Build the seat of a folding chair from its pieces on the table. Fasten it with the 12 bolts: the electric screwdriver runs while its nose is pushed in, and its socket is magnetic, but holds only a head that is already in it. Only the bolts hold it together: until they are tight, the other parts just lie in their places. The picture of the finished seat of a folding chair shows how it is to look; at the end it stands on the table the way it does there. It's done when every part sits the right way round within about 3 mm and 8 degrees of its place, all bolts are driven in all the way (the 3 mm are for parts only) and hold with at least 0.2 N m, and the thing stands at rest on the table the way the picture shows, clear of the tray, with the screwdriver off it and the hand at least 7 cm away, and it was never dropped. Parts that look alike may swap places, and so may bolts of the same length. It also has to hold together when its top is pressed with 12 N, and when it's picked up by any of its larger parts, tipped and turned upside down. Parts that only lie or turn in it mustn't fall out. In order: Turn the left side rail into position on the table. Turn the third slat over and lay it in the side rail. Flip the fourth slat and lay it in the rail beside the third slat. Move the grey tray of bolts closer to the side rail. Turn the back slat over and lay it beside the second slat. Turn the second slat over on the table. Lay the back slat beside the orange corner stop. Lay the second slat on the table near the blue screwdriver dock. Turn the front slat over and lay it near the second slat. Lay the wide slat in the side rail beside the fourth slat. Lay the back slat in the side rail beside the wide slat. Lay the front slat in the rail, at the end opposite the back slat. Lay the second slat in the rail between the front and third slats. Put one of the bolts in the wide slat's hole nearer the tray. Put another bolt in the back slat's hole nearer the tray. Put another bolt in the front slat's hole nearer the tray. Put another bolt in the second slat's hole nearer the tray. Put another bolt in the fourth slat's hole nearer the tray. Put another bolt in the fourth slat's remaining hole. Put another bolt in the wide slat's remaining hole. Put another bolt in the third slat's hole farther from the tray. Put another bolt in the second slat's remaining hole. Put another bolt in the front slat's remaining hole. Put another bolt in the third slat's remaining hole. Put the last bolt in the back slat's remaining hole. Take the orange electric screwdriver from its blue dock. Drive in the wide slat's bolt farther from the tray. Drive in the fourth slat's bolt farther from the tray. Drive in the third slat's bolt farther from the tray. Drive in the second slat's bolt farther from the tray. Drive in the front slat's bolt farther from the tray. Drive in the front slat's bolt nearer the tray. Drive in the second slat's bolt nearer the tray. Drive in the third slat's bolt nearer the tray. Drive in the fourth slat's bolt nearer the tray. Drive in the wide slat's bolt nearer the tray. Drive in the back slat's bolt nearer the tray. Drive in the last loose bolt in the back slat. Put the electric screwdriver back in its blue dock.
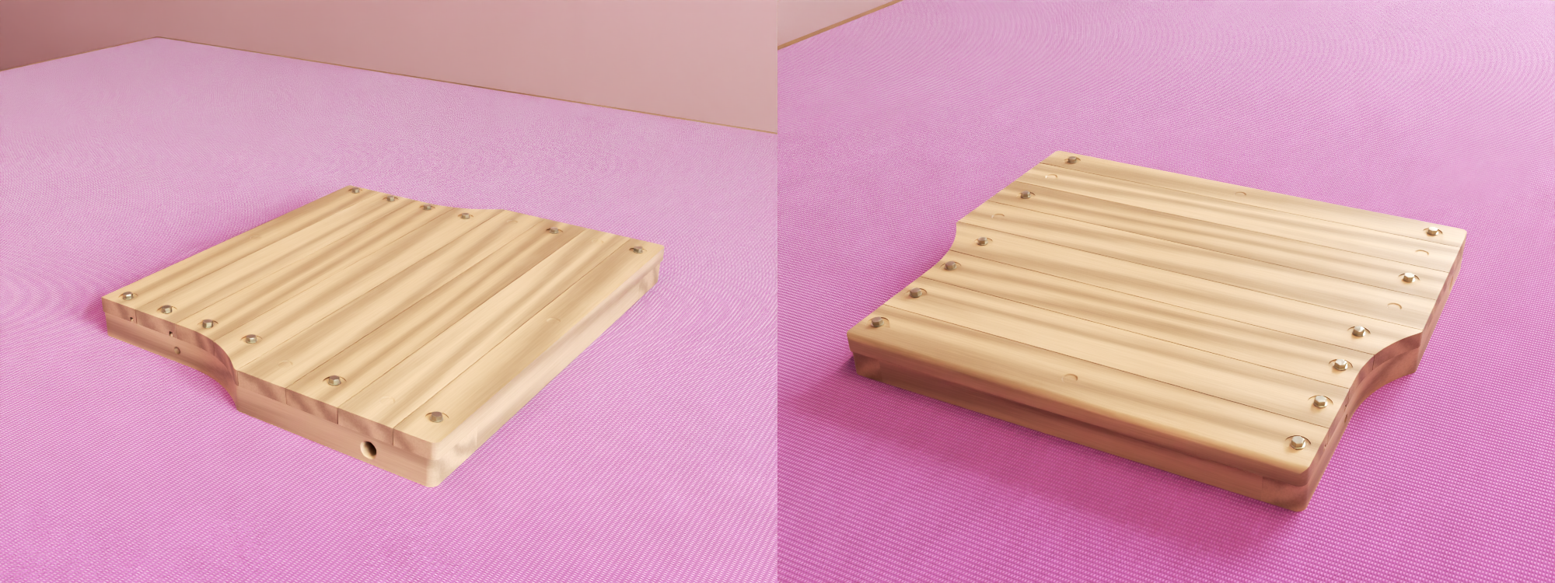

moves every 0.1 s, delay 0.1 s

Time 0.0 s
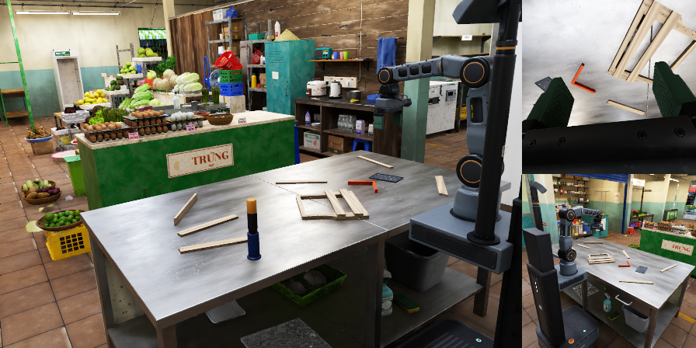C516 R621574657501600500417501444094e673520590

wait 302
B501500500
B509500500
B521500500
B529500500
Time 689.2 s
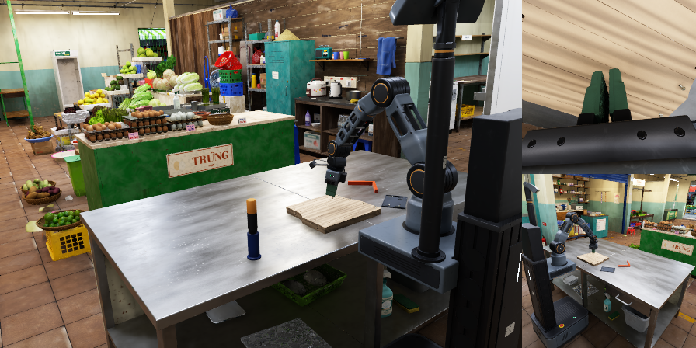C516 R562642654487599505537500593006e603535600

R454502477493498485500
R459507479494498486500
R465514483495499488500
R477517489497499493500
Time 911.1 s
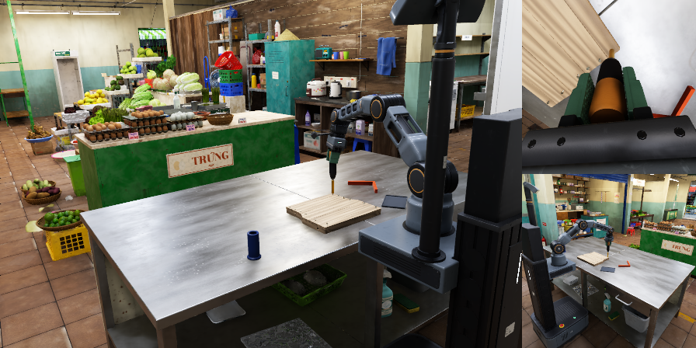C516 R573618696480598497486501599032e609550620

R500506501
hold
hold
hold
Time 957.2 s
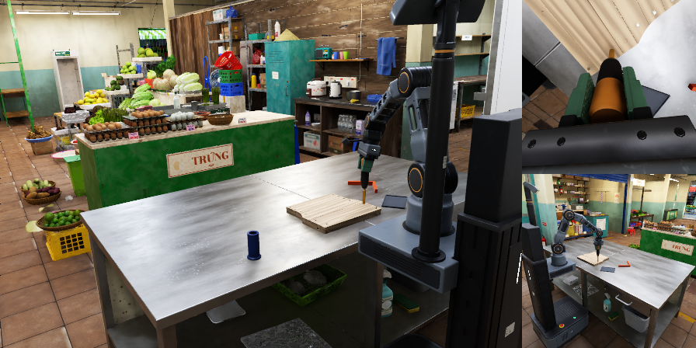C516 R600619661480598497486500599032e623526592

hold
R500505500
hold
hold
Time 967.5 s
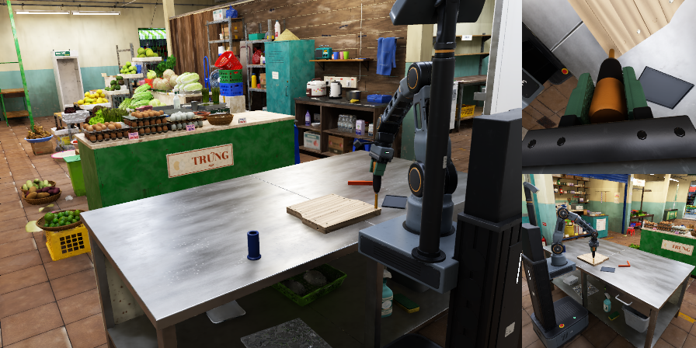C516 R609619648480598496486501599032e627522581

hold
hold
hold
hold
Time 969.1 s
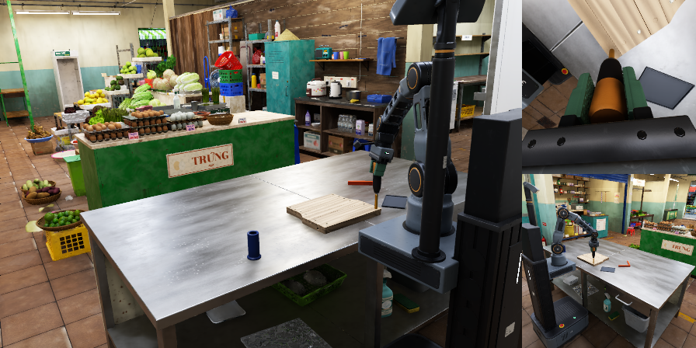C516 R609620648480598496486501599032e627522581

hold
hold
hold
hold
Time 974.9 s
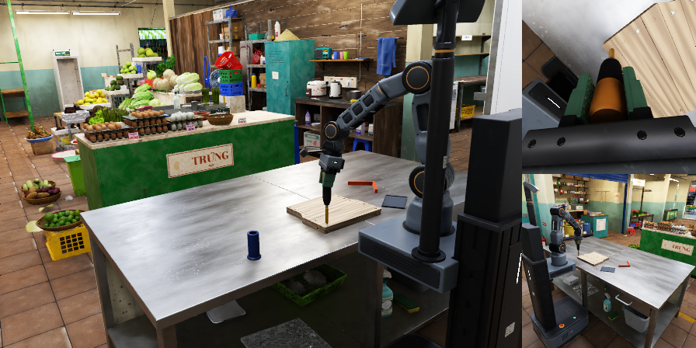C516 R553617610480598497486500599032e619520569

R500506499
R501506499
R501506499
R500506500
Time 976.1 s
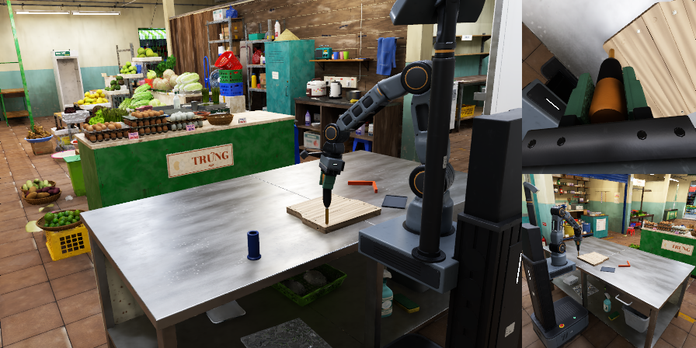C516 R553618610480598497486500599032e618521569

hold
hold
hold
hold
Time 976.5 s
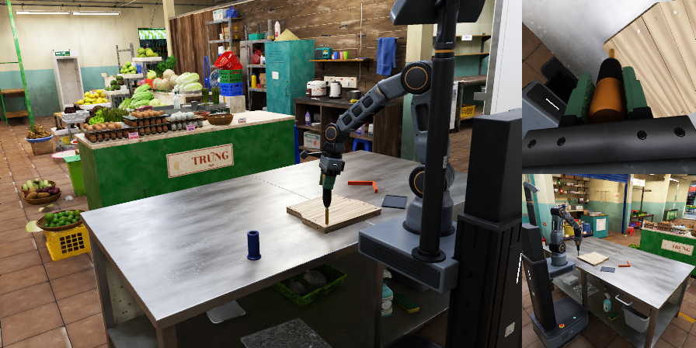C516 R553618610480598497486500599032e618521570

hold
R500504500
R500505500
R500505500
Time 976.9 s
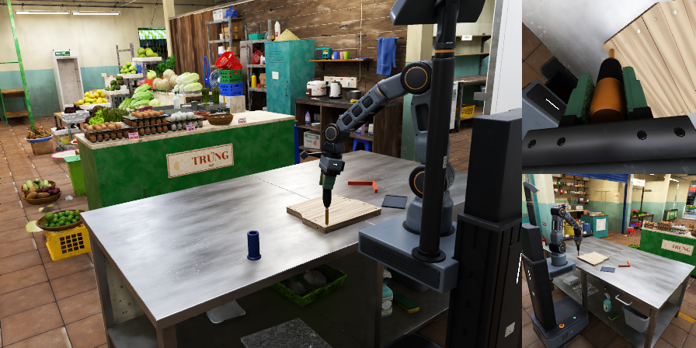C516 R553619610480598497486500599032e618521570

R500505500
hold
hold
R500505500
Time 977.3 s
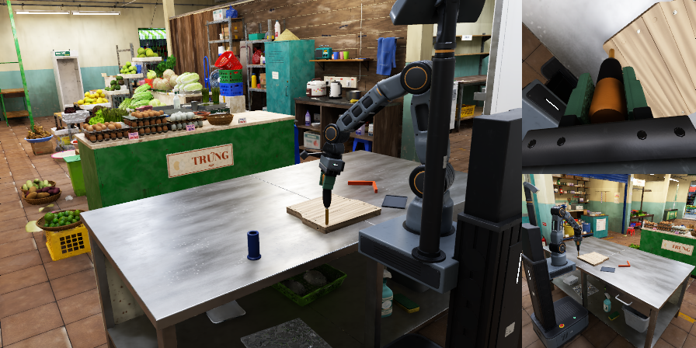C516 R553619610480598497486500599032e618521570

hold
R500505500
hold
hold
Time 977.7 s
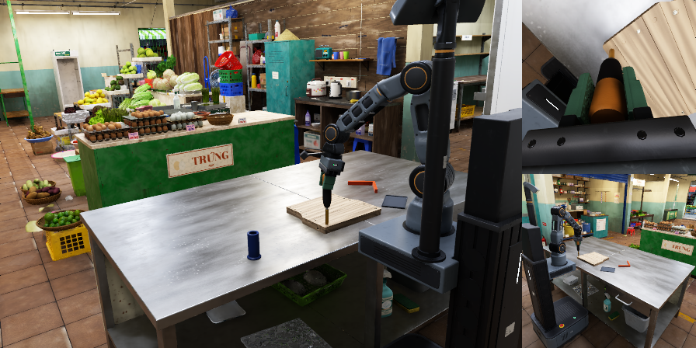C516 R553619610480598497486500599032e618521570

R500505500
hold
R500505500
hold
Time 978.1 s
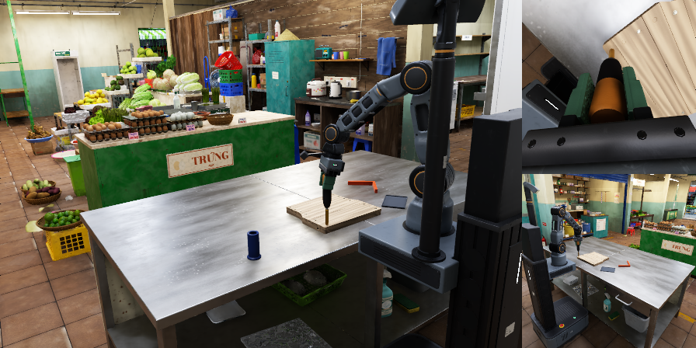C516 R553619610480598497486500599032e618521570

hold
hold
R500505501
hold
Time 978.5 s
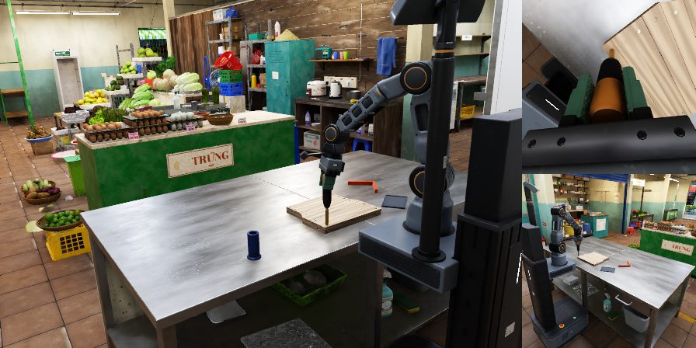C516 R553619610480598497486500599032e618521570

R501505500
hold
hold
R500505500
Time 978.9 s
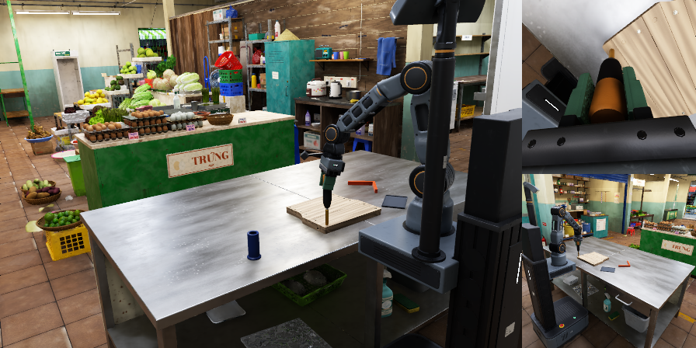C516 R553619610480598497486500599032e618521570

hold
hold
hold
hold
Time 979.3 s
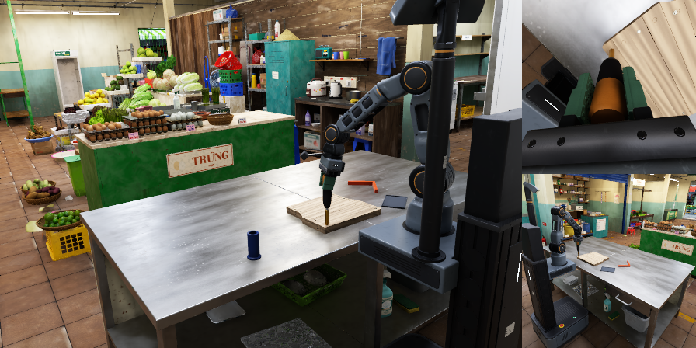C516 R553619610480598497486500599032e618521570

R501505500
hold
R500505500
hold
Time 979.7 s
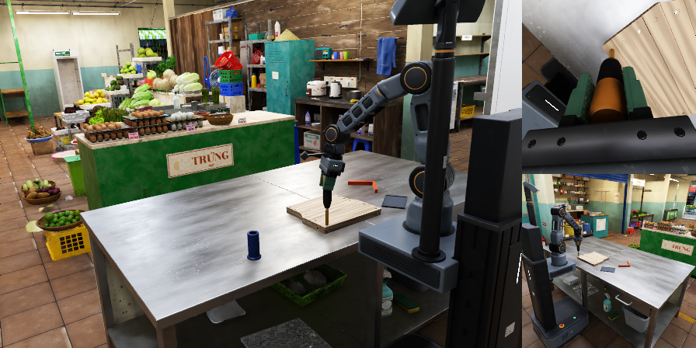C516 R553620610480598497486500599032e618521570

hold
hold
hold
hold
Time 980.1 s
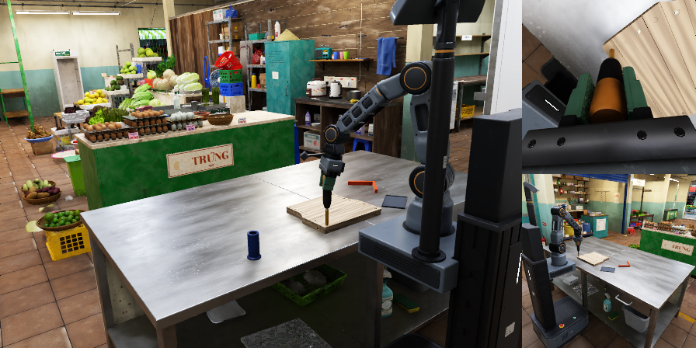C516 R553620610480598497486500599032e617521570

hold
hold
hold
hold
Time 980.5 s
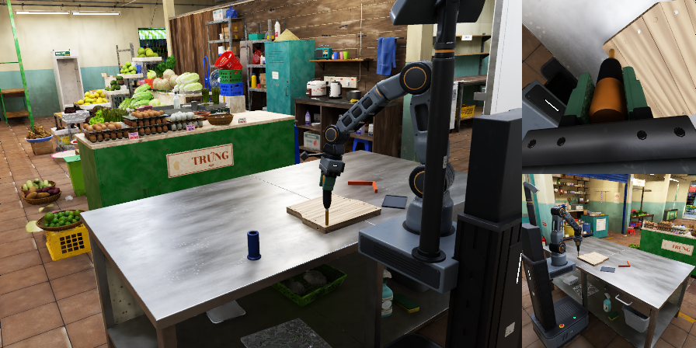C516 R553620610480598497486500599032e617521570

hold
hold
hold
hold
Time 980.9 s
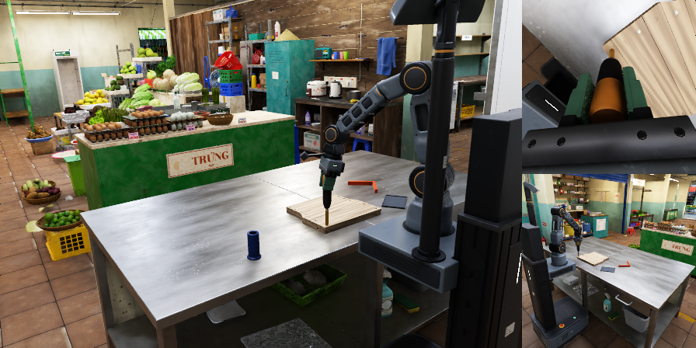C516 R553620610480598497486500599032e617521570

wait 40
R500503500
R500494500
R499482498
R486477490
R470476480500499500500
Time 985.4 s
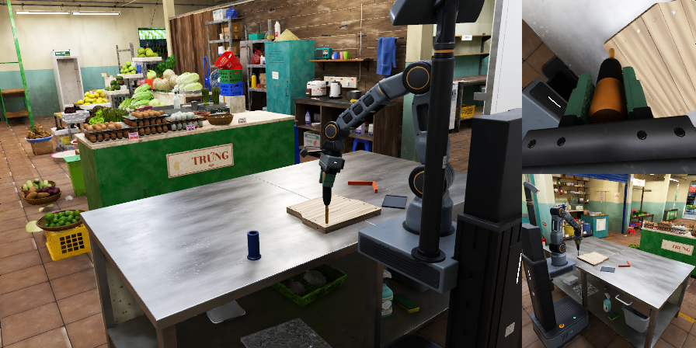C516 R552615609480598497486500599032e619521569

R459483474500498500500
R455488472
R454489472500499500500
R453488472500498500500
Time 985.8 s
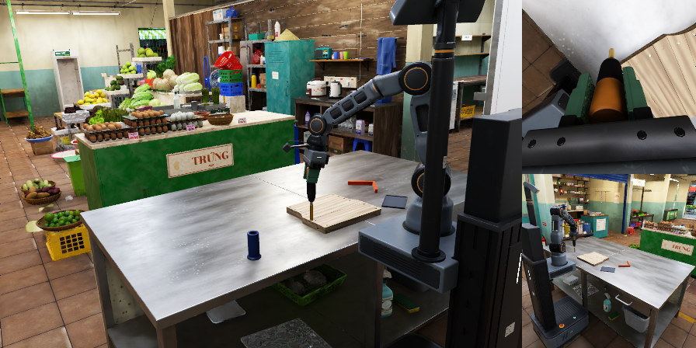C516 R535608598481598497484499599032e615521568

R454489472
R454490471499499501500
R454490471499499501500
R455490471
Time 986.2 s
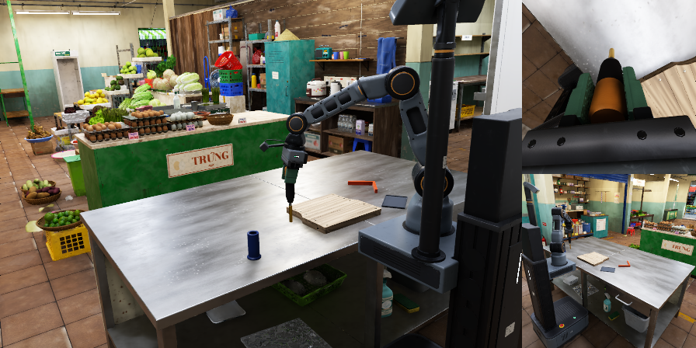C516 R515604585481598497482500598032e604524568

R455490471500499501500
R455490470500498501500
R457490472
R460491474500499500500
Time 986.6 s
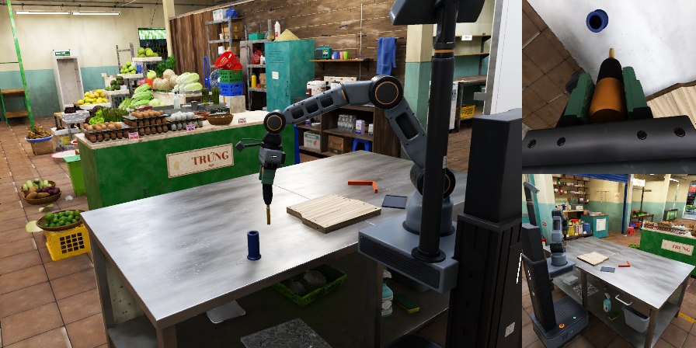C516 R496600572480598497480500598032e590530566

R470495481
R482500489
R493501496500499501500
hold
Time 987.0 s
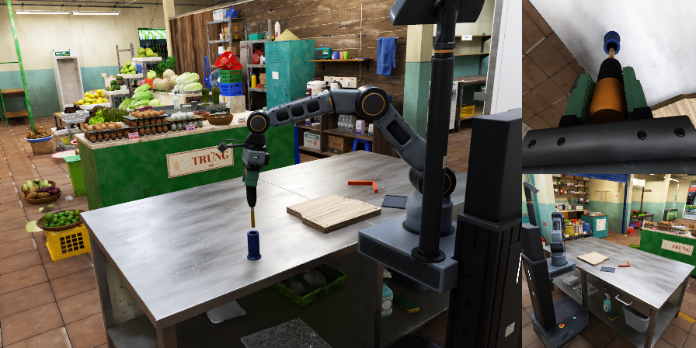C516 R485599565481598497480499598032e579537563

hold
hold
hold
R500499500
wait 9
R501504500
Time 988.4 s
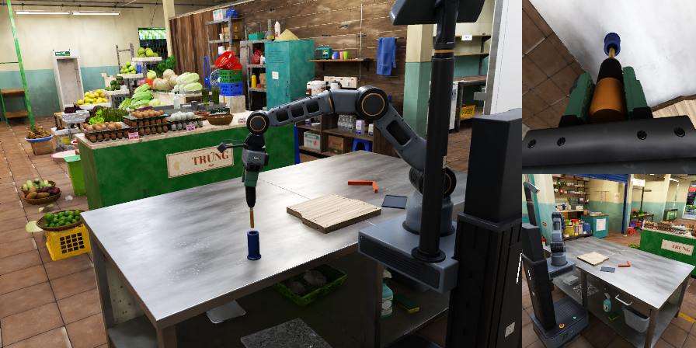C516 R485599564480598496479499598032e579538563

R501512501
R501521501
R501528500
R501530500
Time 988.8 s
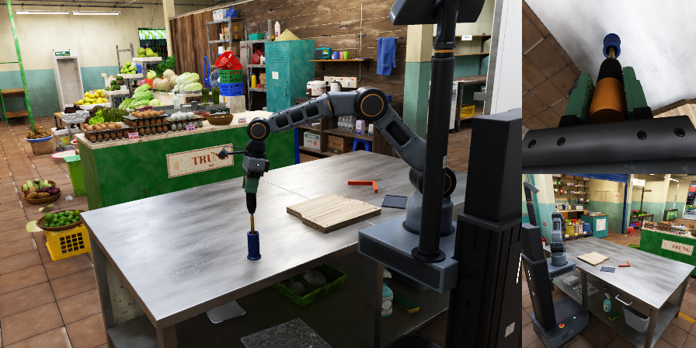C516 R485606565480598496479499598032e578538563

R501530500
R501528501
R501525501
R500518500
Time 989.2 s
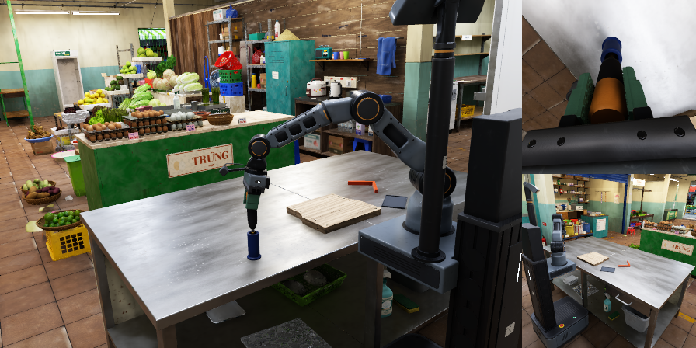C516 R485619565480598496479499598032e575541563

R501512500
R501507500
R501504500
R501503500
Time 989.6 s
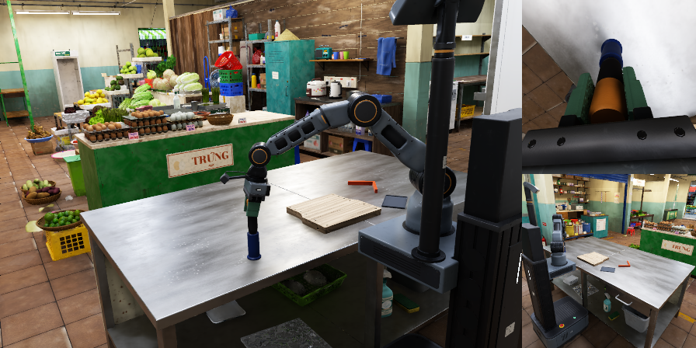C516 R485624565480598496479499598032e574542563

R501502500
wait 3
R501503500500500499515
R501503500500500499514
hold
hold
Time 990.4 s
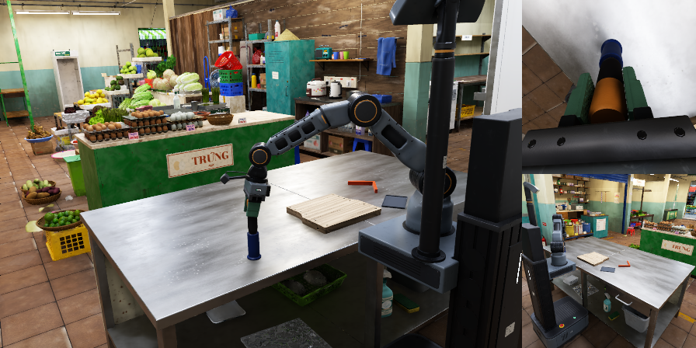C516 R485624565480598496479499598036e573542563

R500499500500500500534
R500491500
R500481499
R500473499
